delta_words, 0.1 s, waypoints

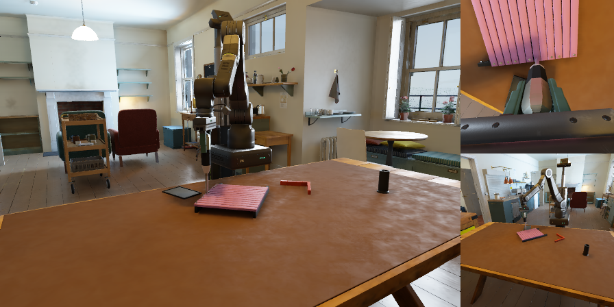R -95 204 1183, -1 100 -1, -29 -1 -96, 33. Base. Camera 415, 0 19 98, 100 1 0

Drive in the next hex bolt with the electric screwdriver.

R right 1 down 3 away 1 tipaway 1 close 32 B500500500
